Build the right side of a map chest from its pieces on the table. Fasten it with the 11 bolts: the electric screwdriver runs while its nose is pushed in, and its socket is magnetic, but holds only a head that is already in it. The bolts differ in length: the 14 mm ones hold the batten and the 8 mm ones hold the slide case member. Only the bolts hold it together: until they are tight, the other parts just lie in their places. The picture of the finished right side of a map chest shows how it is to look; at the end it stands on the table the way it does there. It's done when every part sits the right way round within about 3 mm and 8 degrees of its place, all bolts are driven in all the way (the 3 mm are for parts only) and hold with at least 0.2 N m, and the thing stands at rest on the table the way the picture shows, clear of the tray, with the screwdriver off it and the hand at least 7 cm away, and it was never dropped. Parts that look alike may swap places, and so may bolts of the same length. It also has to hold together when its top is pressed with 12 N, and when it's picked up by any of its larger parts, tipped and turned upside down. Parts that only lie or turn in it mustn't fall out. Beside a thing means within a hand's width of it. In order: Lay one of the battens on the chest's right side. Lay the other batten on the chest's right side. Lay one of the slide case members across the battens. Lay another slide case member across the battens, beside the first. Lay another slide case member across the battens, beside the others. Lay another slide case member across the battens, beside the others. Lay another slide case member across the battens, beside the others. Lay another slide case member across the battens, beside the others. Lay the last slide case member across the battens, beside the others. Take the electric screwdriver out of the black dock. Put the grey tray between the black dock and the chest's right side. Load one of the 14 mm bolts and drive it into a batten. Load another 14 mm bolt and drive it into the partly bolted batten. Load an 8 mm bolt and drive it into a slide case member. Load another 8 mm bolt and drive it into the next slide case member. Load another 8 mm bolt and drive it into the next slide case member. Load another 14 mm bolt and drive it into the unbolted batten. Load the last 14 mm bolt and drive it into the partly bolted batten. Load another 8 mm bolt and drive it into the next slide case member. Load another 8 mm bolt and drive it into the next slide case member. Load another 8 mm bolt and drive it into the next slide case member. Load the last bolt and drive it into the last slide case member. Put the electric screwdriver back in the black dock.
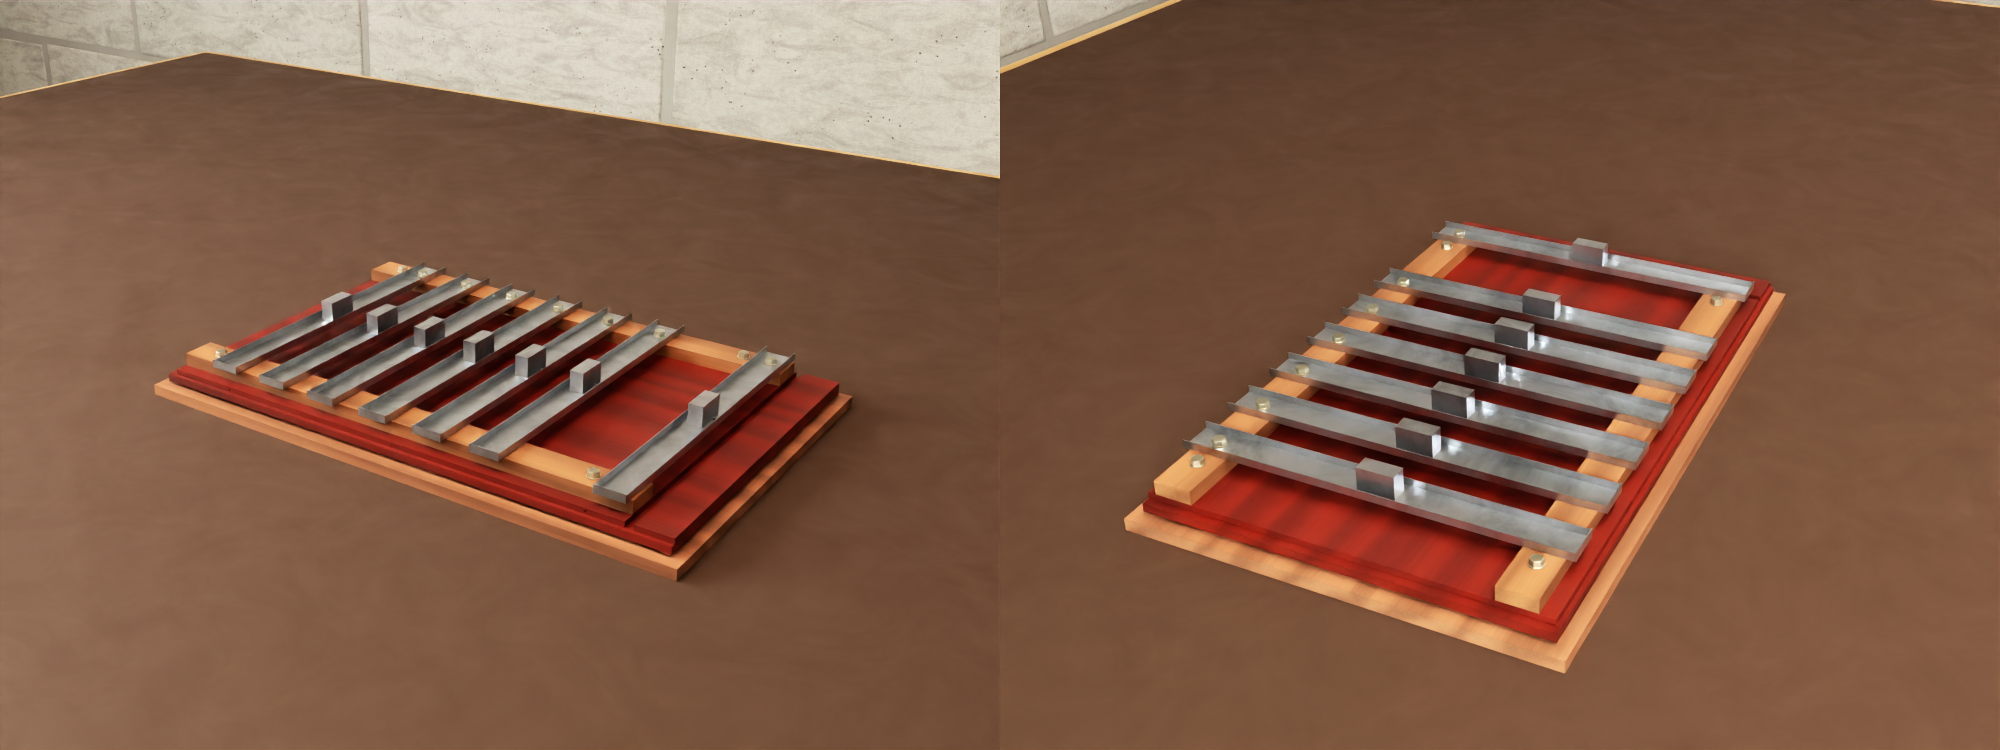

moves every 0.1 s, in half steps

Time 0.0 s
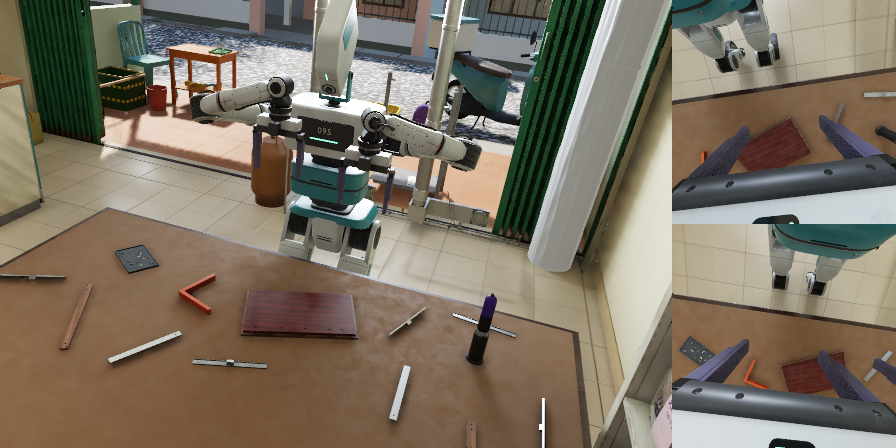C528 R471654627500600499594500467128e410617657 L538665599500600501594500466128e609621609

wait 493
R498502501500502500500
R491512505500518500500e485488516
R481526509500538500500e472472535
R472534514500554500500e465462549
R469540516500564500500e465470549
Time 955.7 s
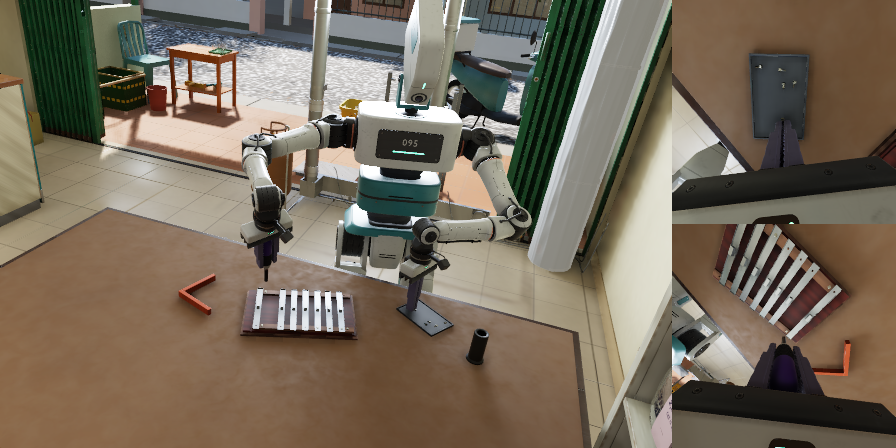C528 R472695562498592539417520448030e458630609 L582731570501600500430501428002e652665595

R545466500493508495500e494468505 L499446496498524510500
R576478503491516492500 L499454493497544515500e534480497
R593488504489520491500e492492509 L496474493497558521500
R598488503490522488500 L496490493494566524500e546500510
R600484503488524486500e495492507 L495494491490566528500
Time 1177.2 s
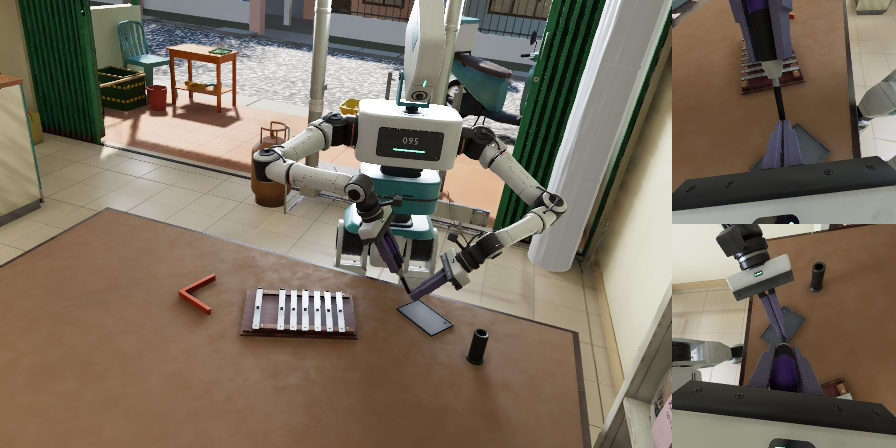C528 R565691562550587500453526416030e467638602 L578716562430572501502500600002e682658609

R499500498541572499500
R499500498541572499500
R500498500540572500500
R500498500541572501500
R500498500543570500500
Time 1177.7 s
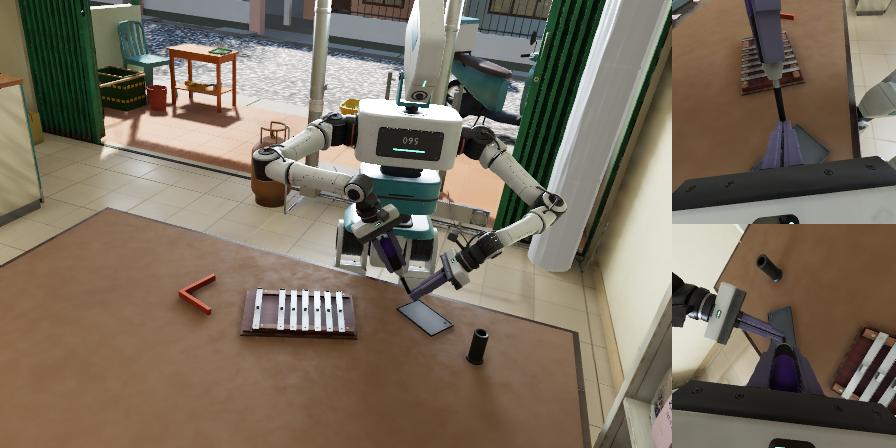C528 R565691562550587499415549479030e467638602 L578716562430571501502500600001e682658609

R498500501531552499500
R498498501507514499500
R500498500494490500500
R500498500
hold
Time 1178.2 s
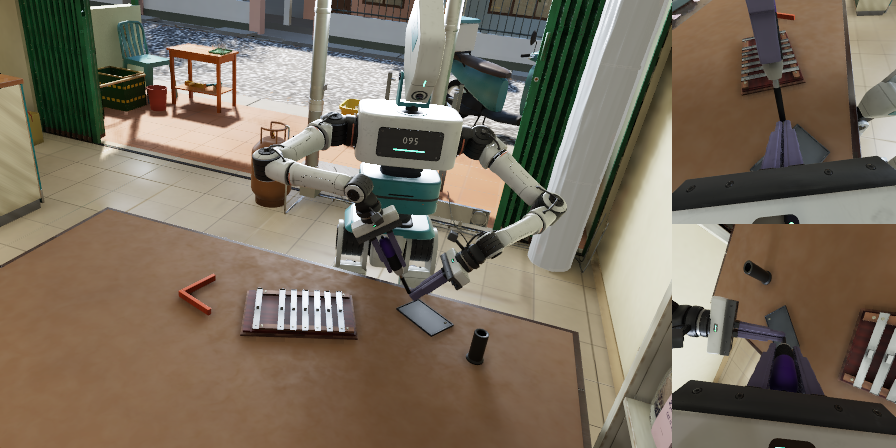C528 R565691562550587499414550491030e467638602 L578716562430571501502500600002e682658609

hold
hold
hold
hold
hold
R498496501
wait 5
R500498500
R503502500
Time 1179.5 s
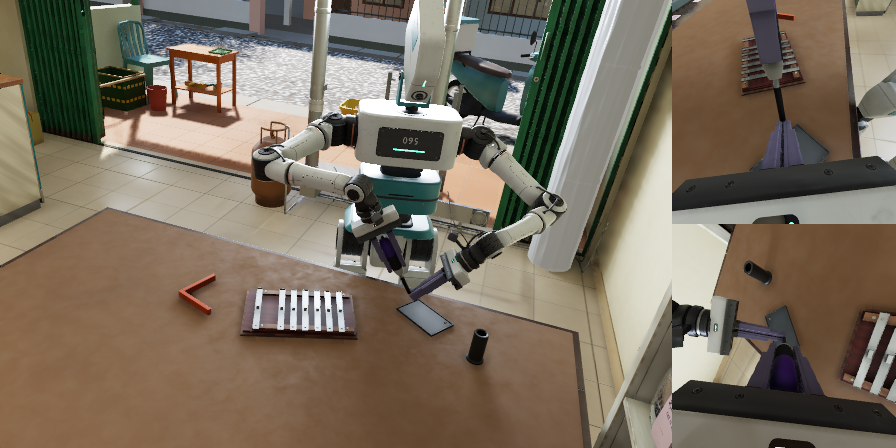C528 R565691562550587499414550491030e467638602 L578716562430571501502500600002e682658609

R503504500
hold
hold
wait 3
L497498500498500501514
L497498500498500501510
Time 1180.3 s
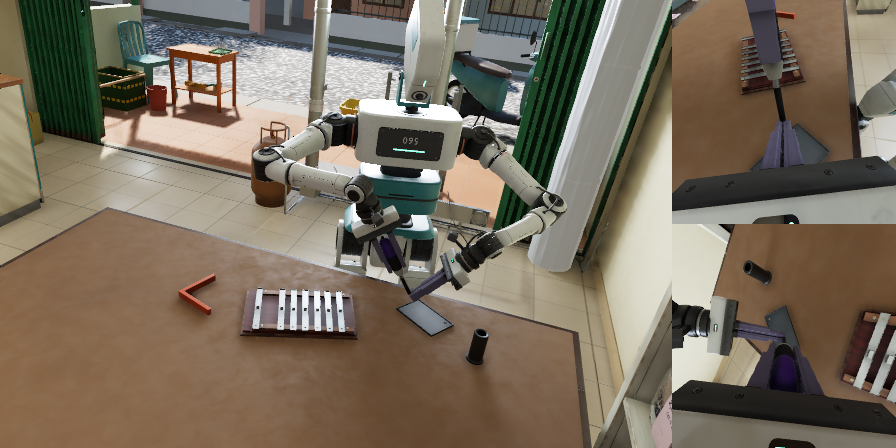C528 R565692562550587499414550491030e467638602 L578716562430572501502501600002e682658609

hold
hold
hold
L501502502
hold
hold
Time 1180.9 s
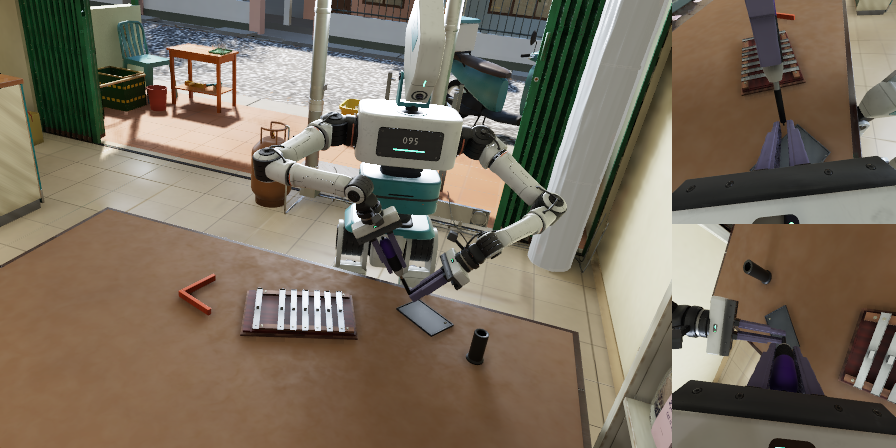C528 R565692562550587499414550491030e467638602 L578716562430571501502501600012e682658609

hold
hold
hold
hold
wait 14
R494488500 L503498500
